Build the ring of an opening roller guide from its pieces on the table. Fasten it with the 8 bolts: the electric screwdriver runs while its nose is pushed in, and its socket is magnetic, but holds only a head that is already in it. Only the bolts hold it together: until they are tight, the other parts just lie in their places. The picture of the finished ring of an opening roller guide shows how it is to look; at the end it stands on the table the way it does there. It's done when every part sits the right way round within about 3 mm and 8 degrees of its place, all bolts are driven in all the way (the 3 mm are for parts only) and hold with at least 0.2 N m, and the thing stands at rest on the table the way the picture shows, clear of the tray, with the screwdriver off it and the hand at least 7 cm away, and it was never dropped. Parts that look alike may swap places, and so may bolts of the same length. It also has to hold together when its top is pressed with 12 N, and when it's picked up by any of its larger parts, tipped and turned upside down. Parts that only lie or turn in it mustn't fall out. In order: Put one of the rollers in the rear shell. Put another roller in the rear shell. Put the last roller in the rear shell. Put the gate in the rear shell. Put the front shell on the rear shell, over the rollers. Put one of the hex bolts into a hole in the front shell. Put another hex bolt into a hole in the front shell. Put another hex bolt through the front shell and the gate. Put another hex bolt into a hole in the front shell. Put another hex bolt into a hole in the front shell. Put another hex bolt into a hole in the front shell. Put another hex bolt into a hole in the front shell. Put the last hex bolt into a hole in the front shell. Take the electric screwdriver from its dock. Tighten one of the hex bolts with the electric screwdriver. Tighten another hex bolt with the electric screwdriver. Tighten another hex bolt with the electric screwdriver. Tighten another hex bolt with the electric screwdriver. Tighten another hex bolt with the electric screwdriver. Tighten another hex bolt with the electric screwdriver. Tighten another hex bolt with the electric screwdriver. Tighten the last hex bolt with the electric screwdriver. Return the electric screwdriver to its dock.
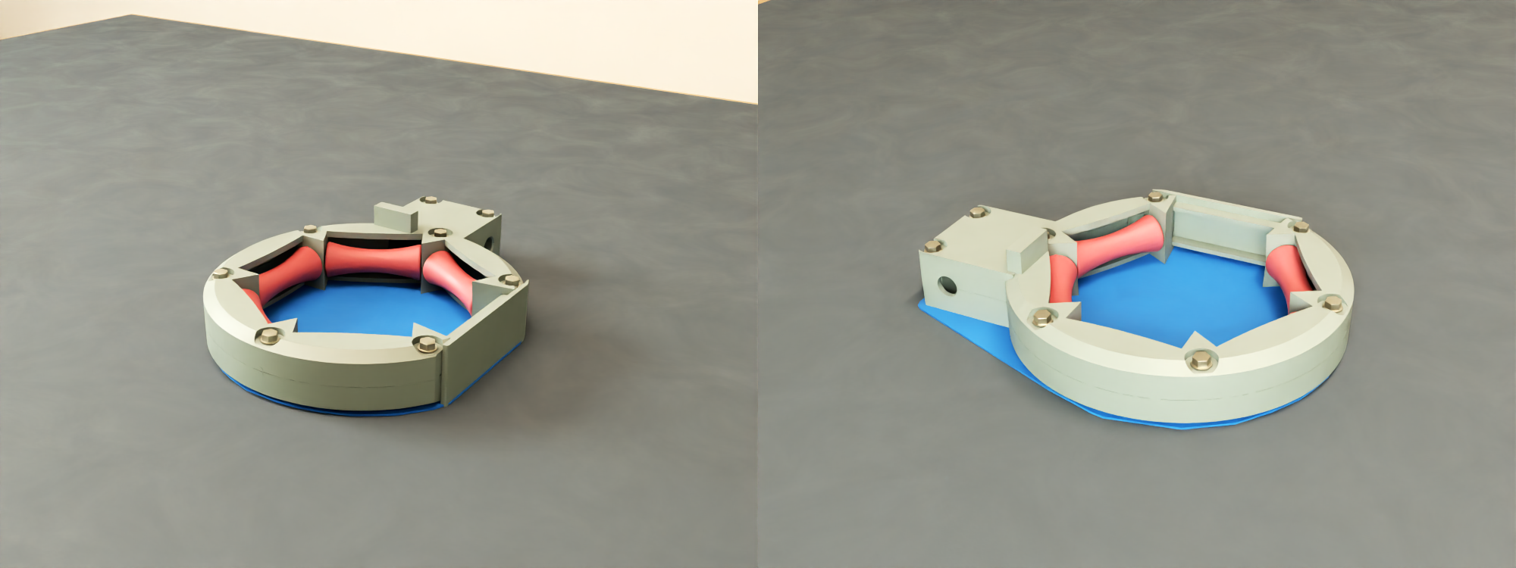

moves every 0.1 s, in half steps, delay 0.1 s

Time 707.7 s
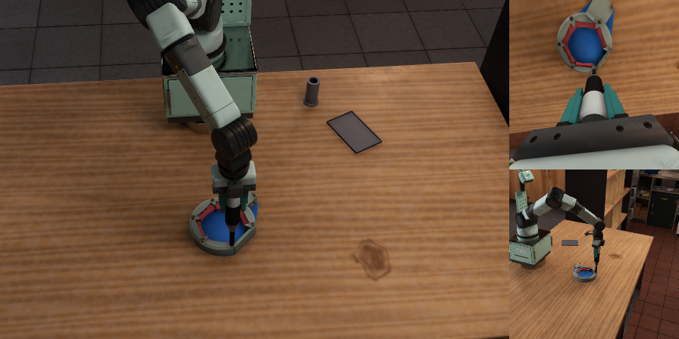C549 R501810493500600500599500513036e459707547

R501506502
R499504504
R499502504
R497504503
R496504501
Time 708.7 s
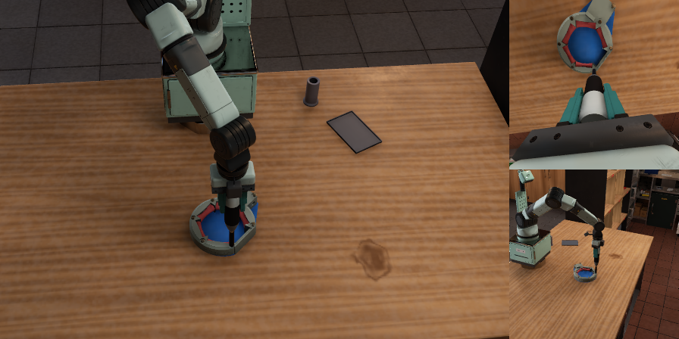C549 R501811493501600500599499513036e459707547

R502502499
R501502502
hold
hold
hold
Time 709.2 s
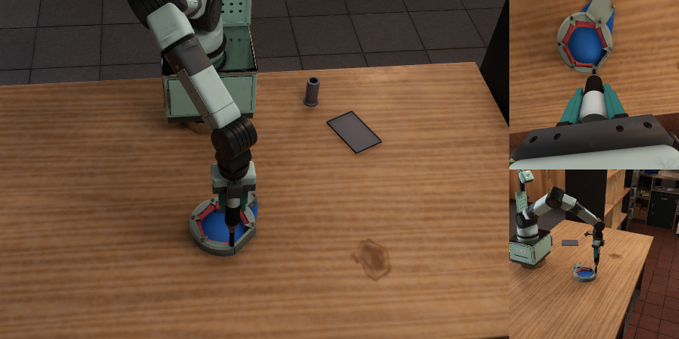C549 R501811493500600499599500513036e459707547

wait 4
R500504500
hold
R500506500
R500506500
hold
hold
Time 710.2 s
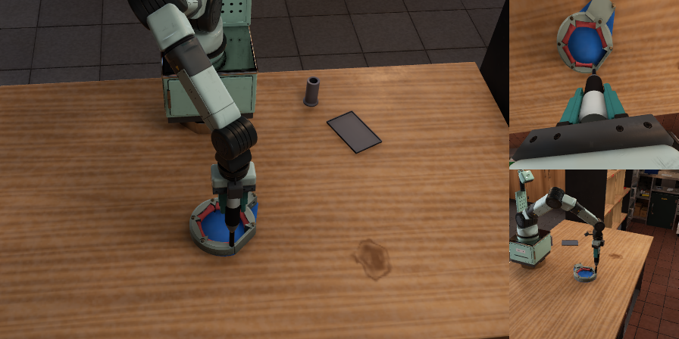C549 R501811493500600499599500513036e459707547

hold
R500506500
hold
R500506500
hold
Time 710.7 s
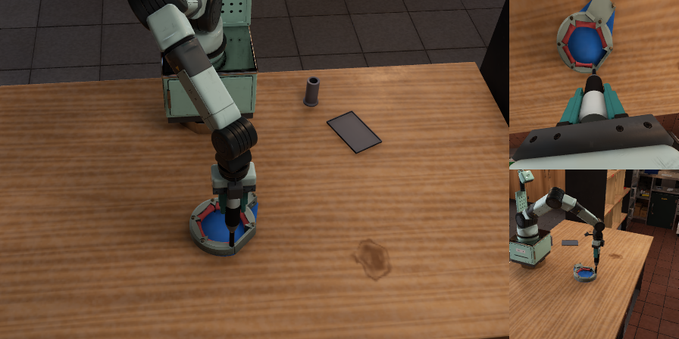C549 R501812493500600499599500514036e459707547

hold
R500506500
hold
R500506500
hold
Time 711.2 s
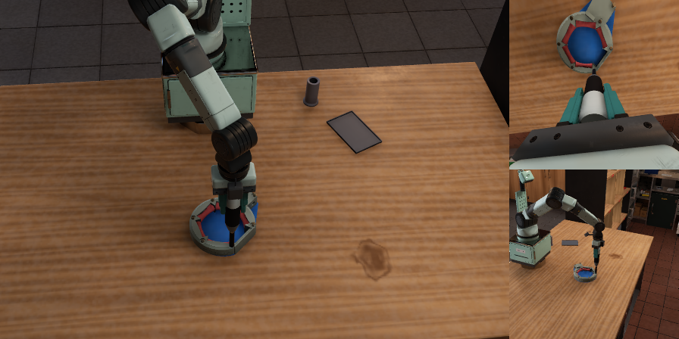C549 R501812493500600500599500514036e459707547

R500506500
hold
hold
R498506501
hold
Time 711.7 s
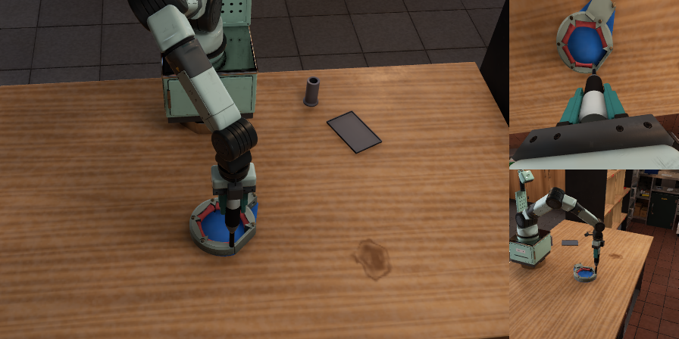C549 R501812493500600500599500514036e460707547

R500506500
hold
hold
hold
R500506500
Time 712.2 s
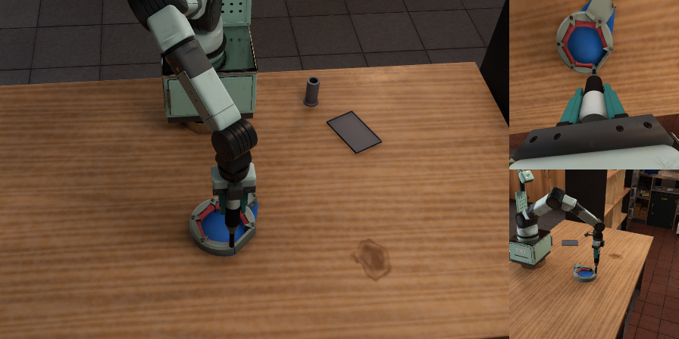C549 R501812493500600500599500514036e460708547

hold
hold
R500506500
hold
hold
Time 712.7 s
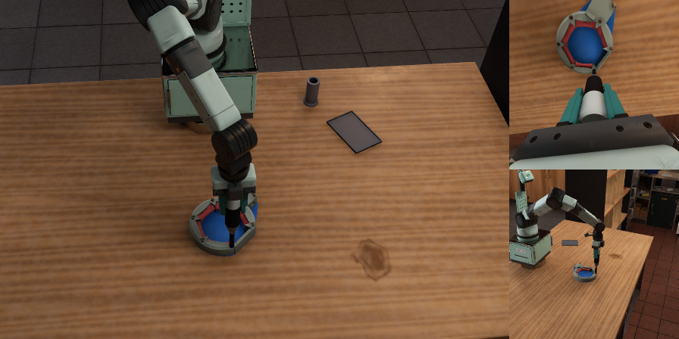C549 R501813493500600500599500514036e460708547

hold
R500506500
hold
hold
hold
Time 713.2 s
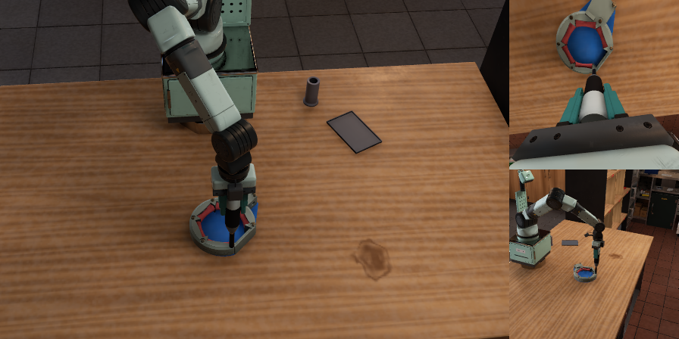C549 R501813493500600500599500514036e460708546

R500506500
hold
hold
R500508500
hold
hold
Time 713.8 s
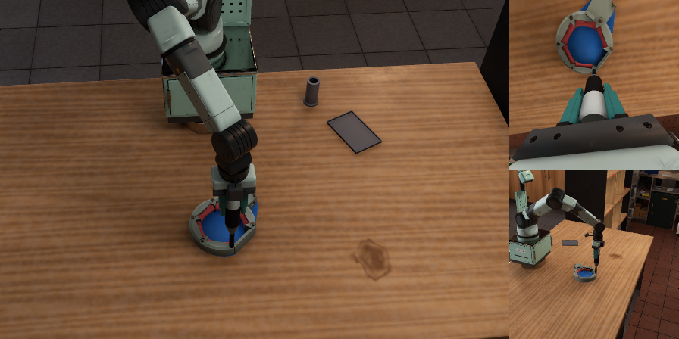C549 R501813493500600500599500513036e460708546

hold
hold
hold
hold
hold
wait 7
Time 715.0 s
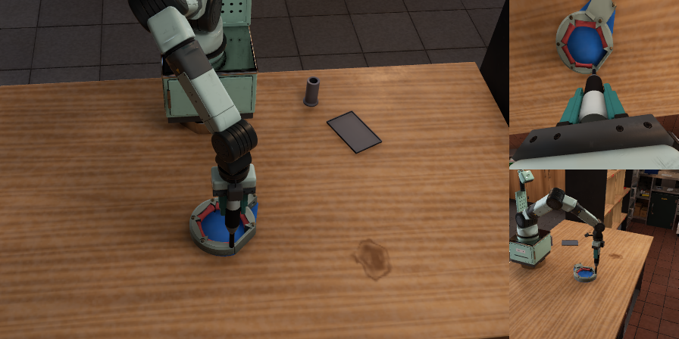C549 R501813493500600500599500513036e460708546

hold
hold
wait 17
R498508501
hold
hold
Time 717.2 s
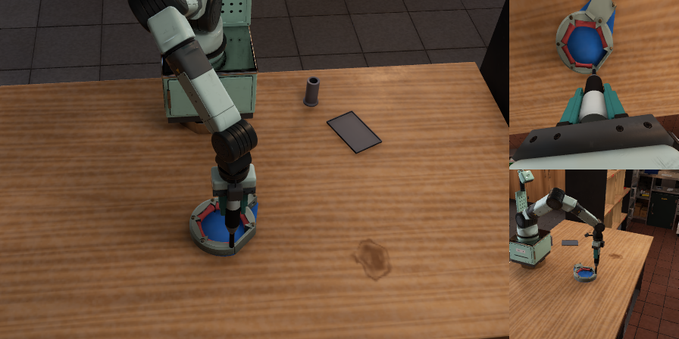C549 R501813493500600500599500514036e460708546

hold
hold
hold
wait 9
R500506500
R507502502498500507500
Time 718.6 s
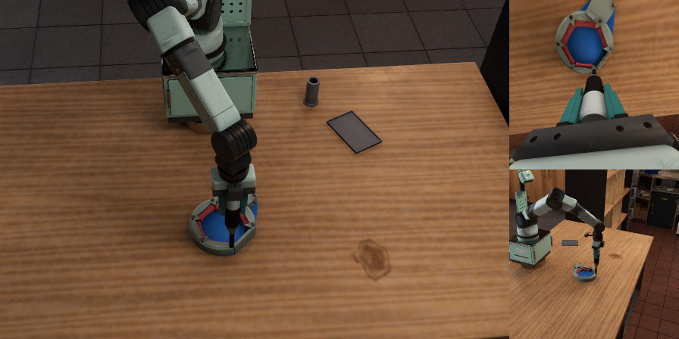C549 R501813493500600500599500514036e459708546

R516498503498500513500
R529498505497500524500
R540502506496500533500e581506491
R544504507494500535500
R544506505494500535500
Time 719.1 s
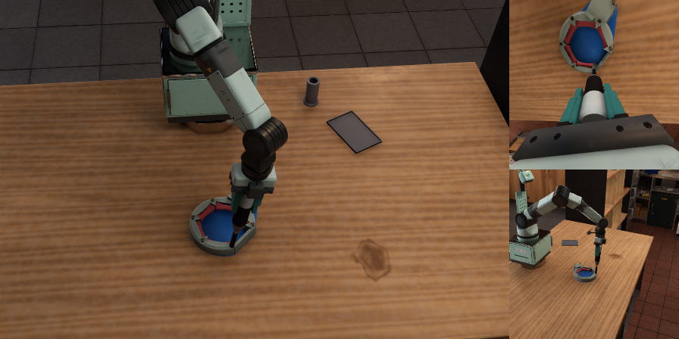C549 R508813494480598497597520513036e472707545

R542510508495500537500
R540510506496500533500
R520498504
R503484503501500497500
R494472506502500480500
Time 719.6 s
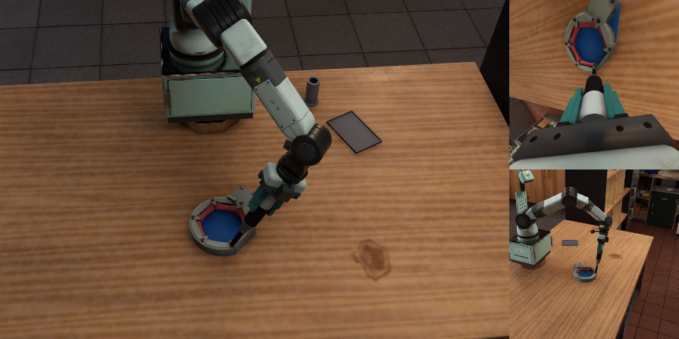C549 R517814496457590494589543512036e493714544

R492466513502500474500
R491468524504500472500
R494476535505500469500
R494482540505500469500
R492486542505500469500e432470524
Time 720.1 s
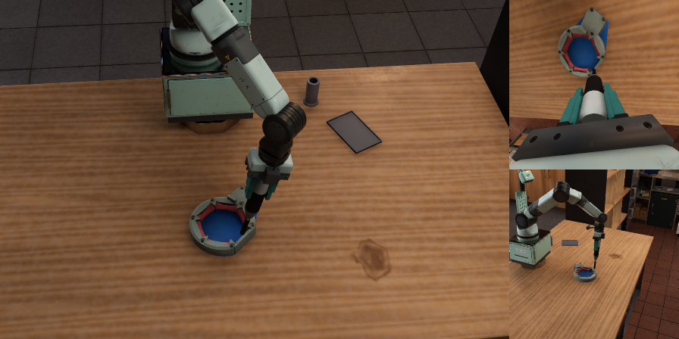C549 R515807502482598497598518513036e479703549

R495496537505500475500
R497504530503500482500
R500508519501500489500
R500508506501500496500
hold
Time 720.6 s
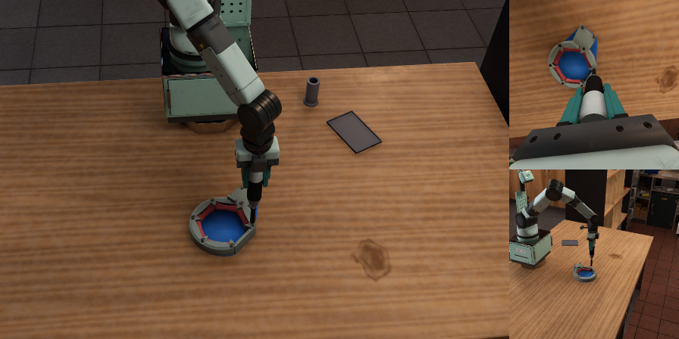C549 R514808510500600499599500513036e467698554

R500500500
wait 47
R502500499
R500504500
R500504500
R500504500
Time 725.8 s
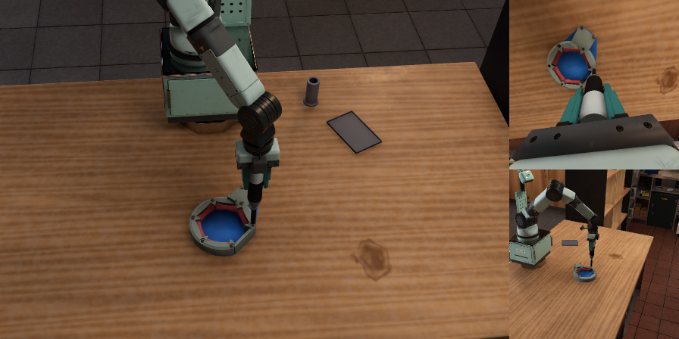C549 R514809510500600499599500514036e467699553

R500504500
R500502500
R500504500
R500506500
R500506500
